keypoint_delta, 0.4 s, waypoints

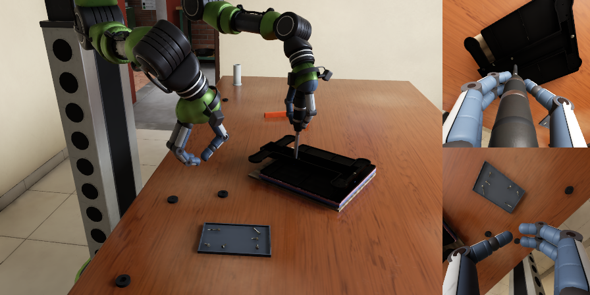R -50 339 657, -3 100 -4, -83 -5 -56, 9, tips 0 -14 130, 12 13 131, -12 13 131. L 204 354 916, 0 100 2, 32 2 -95, 20, tips 0 19 145, 12 -17 146, -12 -20 146. Base. Camera 511, -1 42 91, 100 2 0

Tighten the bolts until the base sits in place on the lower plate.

R500500500504501502497500497t500502500i500499500m500499500 L501506500494501514504501487t500471485i500523490m500530484 B500500500
